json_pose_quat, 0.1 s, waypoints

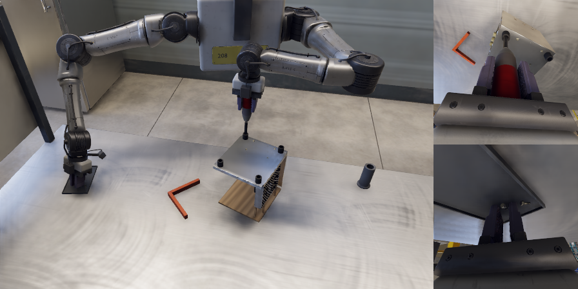R 344 -635 21, 28 -19 -94, 56 83 0, 13. L 325 0 327, 0 0 -100, 36 93 0, 34. Base. Camera 1281 -154 960, -77 4 -64, 6 100 -1
{"right": {"position": [0.344, -0.635, 0.021], "rotation": [0.167, 0.291, 0.941, -0.052], "gripper": 0.013}, "left": {"position": [0.325, 0.000, 0.327], "rotation": [0.001, -0.181, -0.983, 0.001], "gripper": 0.034}, "base": [0.000, 0.000, 0.000]}

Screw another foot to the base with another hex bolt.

{"right": {"position": [0.347, -0.638, 0.020], "rotation": [0.119, 0.293, 0.948, -0.039], "gripper": 0.012}, "left": {"position": [0.325, 0.001, 0.322], "rotation": [-0.003, -0.173, -0.985, 0.000], "gripper": 0.000}}
